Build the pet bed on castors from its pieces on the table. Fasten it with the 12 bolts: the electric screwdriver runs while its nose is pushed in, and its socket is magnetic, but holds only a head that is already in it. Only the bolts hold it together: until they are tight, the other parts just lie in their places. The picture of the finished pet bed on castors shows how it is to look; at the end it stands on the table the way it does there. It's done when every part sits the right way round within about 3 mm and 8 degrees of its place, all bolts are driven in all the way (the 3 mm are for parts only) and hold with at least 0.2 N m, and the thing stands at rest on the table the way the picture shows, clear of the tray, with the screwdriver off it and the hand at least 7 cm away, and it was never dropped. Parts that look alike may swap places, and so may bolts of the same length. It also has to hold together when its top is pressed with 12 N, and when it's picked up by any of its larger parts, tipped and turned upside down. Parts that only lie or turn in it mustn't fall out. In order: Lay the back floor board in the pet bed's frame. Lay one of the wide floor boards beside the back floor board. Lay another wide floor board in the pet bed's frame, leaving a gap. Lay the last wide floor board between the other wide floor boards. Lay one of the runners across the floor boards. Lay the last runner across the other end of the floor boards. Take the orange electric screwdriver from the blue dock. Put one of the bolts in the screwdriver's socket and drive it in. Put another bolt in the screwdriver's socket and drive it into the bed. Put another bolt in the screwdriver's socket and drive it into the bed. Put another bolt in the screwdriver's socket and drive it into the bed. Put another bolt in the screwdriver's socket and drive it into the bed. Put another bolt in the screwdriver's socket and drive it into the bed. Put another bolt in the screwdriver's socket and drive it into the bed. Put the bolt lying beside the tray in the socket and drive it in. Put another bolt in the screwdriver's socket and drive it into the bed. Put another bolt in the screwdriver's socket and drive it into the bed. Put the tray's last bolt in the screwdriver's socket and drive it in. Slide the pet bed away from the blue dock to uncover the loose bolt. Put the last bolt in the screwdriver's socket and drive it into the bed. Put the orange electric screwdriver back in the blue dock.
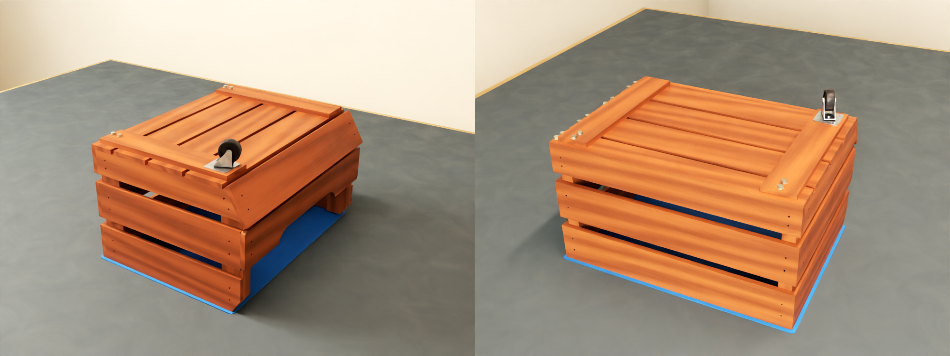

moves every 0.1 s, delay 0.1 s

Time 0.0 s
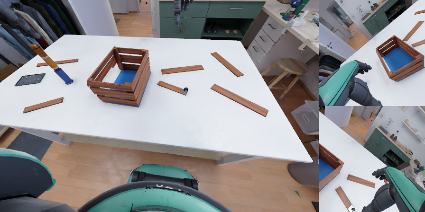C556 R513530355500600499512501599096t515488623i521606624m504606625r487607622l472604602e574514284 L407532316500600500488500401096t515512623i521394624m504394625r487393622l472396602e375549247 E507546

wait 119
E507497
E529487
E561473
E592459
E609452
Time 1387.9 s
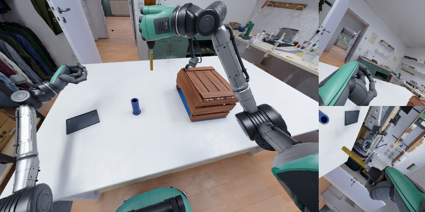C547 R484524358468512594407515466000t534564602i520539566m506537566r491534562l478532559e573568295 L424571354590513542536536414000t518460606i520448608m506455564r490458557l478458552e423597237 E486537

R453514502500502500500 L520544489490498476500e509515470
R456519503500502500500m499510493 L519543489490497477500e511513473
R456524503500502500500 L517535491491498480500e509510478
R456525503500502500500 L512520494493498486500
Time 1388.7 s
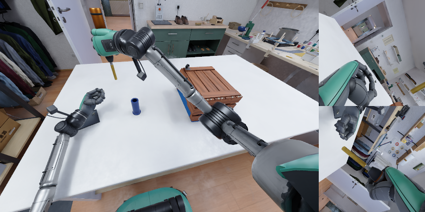C547 R447542362474513596405515472000t534565602i520539566m505537566r491534562l478532559e548570296 L435590348586480547548500412000t518460606i520448608m506455564r490458557l478458552e426603223 E486537

R462522502500502500500 L500496500
R470519500l501508489
R480513500500501500500
R491508500
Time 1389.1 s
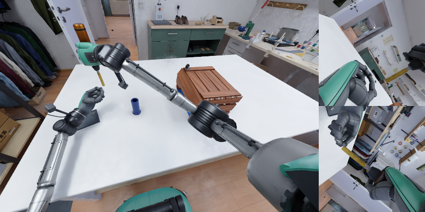C547 R433550363476512596404515475000t534565602i520539566m505537566r491534562l478532559e538570295 L435588348586481547548500412000t518460606i520448608m506455564r490458557l478458552e426602223 E486537

R498504500499500500500
hold
Rl499510489
hold
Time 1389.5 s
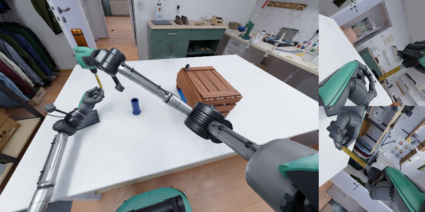C547 R431552363477512597404515475000t534565602i520539566m505537566r491534562l478532559e537570294 L435589348586481547548500412000t518460606i520448608m506455564r490458557l478458552e426602223 E486537

hold
hold
Ri501508491
Rm500510493
hold
hold
Rr498510493
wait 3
Lt501496498
Rl499509488
hold
Rr499510492
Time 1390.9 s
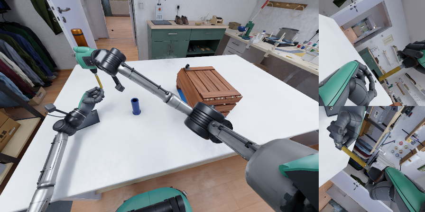C547 R431552363477512597404515475000t534565602i520539566m506538566r491534562l478532559e537570294 L435589348586481547548500412000t518460606i520448608m506455564r490458557l478458552e426602223 E486537

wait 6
Rl500510488
hold
hold
Rm500510494
hold
Rl500509488
hold
Rr499510493
hold
hold
hold
hold
Rm499510493
hold
hold
hold
hold
Rm500510493l499509488
hold
Ri500507490
hold
hold
hold
hold
hold
L500498499499500499500t501495497i500504497
Rl500509488 L500497499499500498500m500500499r500500499
L500496499499500496500l500500499
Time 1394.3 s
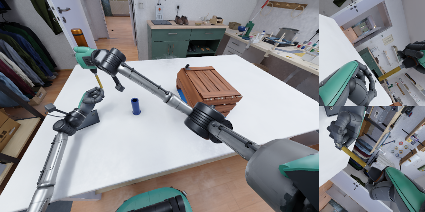C547 R431552363477512597404515475000t534564602i520539566m505537566r491534562l478532559e537570294 L435588348586480547548499412000t518460606i519448608m506455564r490458557l478458552e425602222 E486537

L500496499500500496500r500499499
L500497499500500497500r500499499
L501498500501500498500
L501498500501500498500
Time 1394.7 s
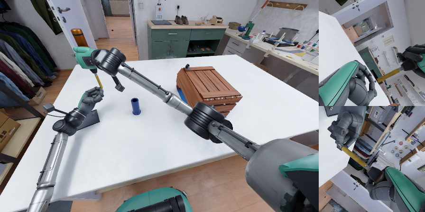C547 R431552363477512597404515475000t534564602i520539566m505537566r491534562l478532559e537570294 L435587348585476547548496412000t518460606i519448608m506455563r490457556l478458551e426603222 E486537

hold
hold
Rr499510492
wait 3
Ri501508491
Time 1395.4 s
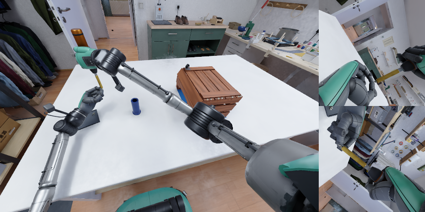C547 R431552363477512597404515475000t534565602i520539566m505537566r490534562l478532559e537570294 L435587348584475547548496412000t518460606i519448608m506455563r490457556l478458551e427603223 E486537

hold
hold
hold
hold
hold
hold
Ri500508491r498510493
hold
hold
hold
Rr499510493
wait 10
L500499499
L500498499
Ri501508491
L501498499
hold
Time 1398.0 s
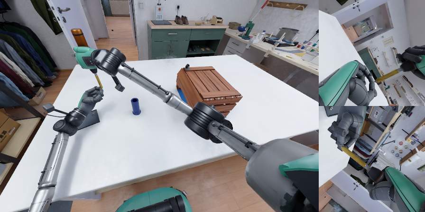C547 R431552363477512597404515475000t534565602i520539566m505537566r490534562l478532559e537570294 L435586348584475547548496412000t518460606i519448608m506455563r490457556l478458551e426603222 E486537

hold
L500499500
Lt500495497
hold
hold
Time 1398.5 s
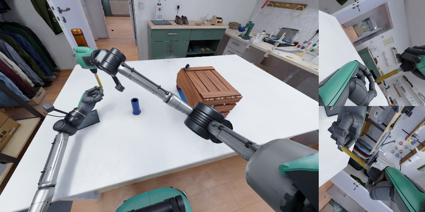C547 R431552363477512597404515475000t534565602i520539566m505537566r490534562l478532559e537570294 L435586348584475547548496412000t518459606i519448608m506455563r490457556l478458551e426603222 E486537

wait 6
L500498500
hold
Rr499510492 L500499499
hold
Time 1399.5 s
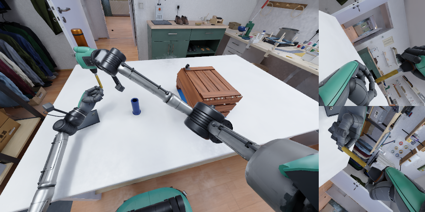C547 R431552363477512597404515475000t534565602i520539566m505537566r490534562l478532559e537570294 L435586348584475547548496412000t518459606i519448608m506455563r490457556l478458551e426603222 E486537

hold
Rl500509489
hold
Rr499510493
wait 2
L501499500
hold
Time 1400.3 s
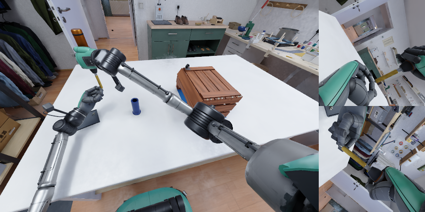C547 R431552363477512597404515475000t534565602i520539566m505537566r491534562l478532559e537570294 L435586348584475547548496412000t518459606i519448608m506455563r490457556l478458551e426603222 E486537

L500498500
hold
hold
hold
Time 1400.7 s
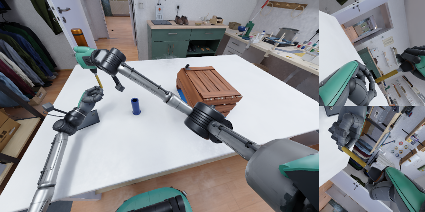C547 R431552363477512597404515475000t534565602i520539566m505537566r491534562l478532559e537570294 L435586348584475547548496412000t518459606i519447608m506455563r490457556l478458551e426603222 E486537

hold
hold
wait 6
L501498499
hold
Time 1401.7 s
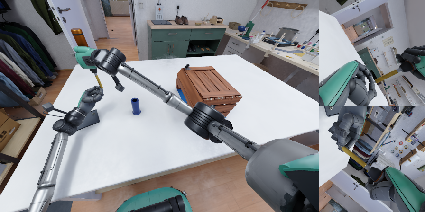C547 R431552363477512597404515475000t534565602i520539566m505537566r491534562l478532559e537570294 L435586348584475547548496412000t518459606i519447608m506455563r490457556l478458551e426603222 E486537

Li501505497
hold
Ri500507490
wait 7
L500498500
hold
L500498499m500499499
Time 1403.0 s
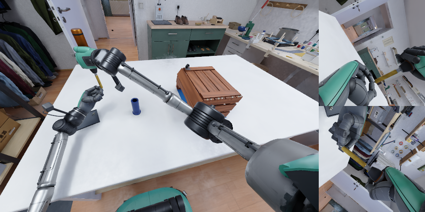C547 R431552363477512596404515475000t534564602i520539566m505537566r491534562l478532559e537570294 L435585348584475547548496412000t517459606i519447608m506455563r490457556l478458551e426603222 E486537

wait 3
Rr498510492
hold
Rl499509489
hold
Ri501508491r499510493
Lt502493496i502507496m500501501
L500497499500500501500t503487492i503512492m500501502r500501501l501500501
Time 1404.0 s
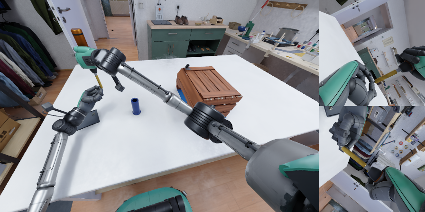C547 R431552363477513596404515475000t534564602i520539566m505537566r490534562l478532559e537570294 L435585348584475547548496412000t517459606i520447608m506455563r490457556l478458551e426603222 E486537

L500496499t503483489i503516488m500501501
L501495499499500501500
L501495499499500501500t504483489r500499499
Rl500509488 L501494499i504517487m500499499l500500499
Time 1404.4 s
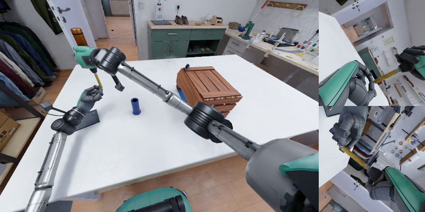C547 R431552363477513596404515475000t534564602i520539566m505537566r490534562l478532559e537570295 L435584348585477548548496412000t517459606i519447608m506456564r490458557l479459552e424602221 E486537

L501494499500500501500
L500494499
Ri500508491
hold
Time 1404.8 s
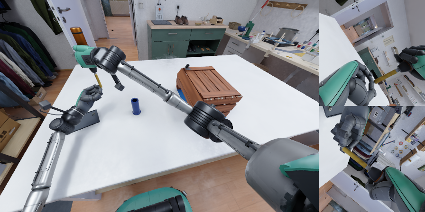C547 R431552363477514596404515475000t534564602i520539566m505537566r490534562l478532559e537569295 L435583347585477548548496412000t517459606i519447608m506455563r490457556l478459551e423602221 E486537

hold
L501497500
Li504516488
Lt503483488i504515489
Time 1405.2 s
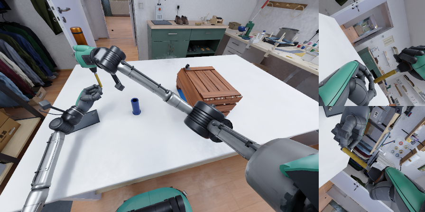C547 R431552363477513596404515475000t534564602i520539566m505537566r490534562l478532559e537569295 L435583347585477548548496412000t518458606i519449607m506455563r490457556l478459551e423602221 E486537

R500502498 Lt502484489i503515490
Ri501508491 L502498499t503484489
Rl501509488 Lt503483488i504516489
Rl500509488
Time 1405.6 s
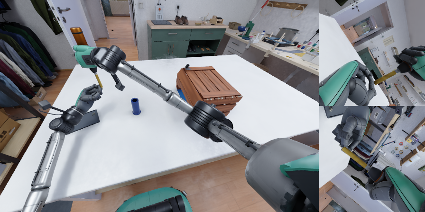C547 R431552363476514596405515474000t534564602i520539566m505537566r490534562l478532559e537569295 L435583347585477548548496412000t518458606i519449607m506455563r490457556l478459551e423602221 E486537

hold
Rl500509488
Rl501508489
L501500501t503483488
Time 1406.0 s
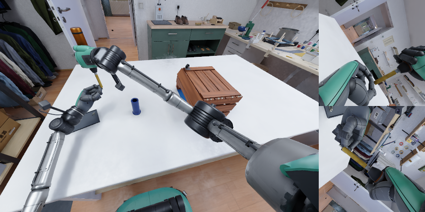C547 R431552363476514596405515474000t534564602i520539566m505537566r490534562l478532559e538569295 L435583347585477548548496412000t517457606i519449607m506455563r490457556l478459551e423602221 E486537

L501503501500500499500
L501504501501500499500t503487491i503512492m500500502r500501501l500500501
L501504501501500499500t501497496i501503497m500502506r500502503l500501503
Rr500510492l500508488 L501503501t500506500i499494500m500501507r500503507l501502507
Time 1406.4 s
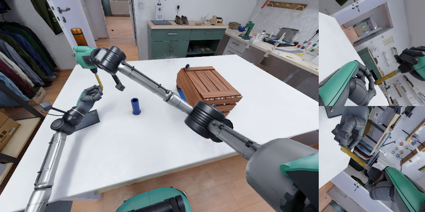C547 R431552363477513596405516475000t534564602i520539566m505537566r490534562l478532559e538570295 L435584348585475547548497412000t517458606i519449607m506455565r490458557l478459552e426603222 E486537

L501504501t500507500i499492500m500501508r500502508l500502505
L501504500i499493502
L500504499499500502500t500505501m500501504l500500502
Rr499510493 L500504499499500503500m500500502r500500502
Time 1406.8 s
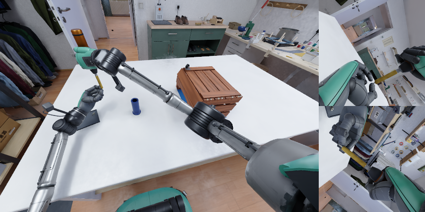C547 R431552363477512596404515475000t534565602i520539566m505537566r491534562l478532559e538570294 L435586348585476547548497412000t517464606i519442608m507457573r490460565l478461557e426603222 E486537

L500506500500500503500t500501500
L500507500500500503500l500500501
Rr498510493 L499506500501500503500
L499503500501500503500
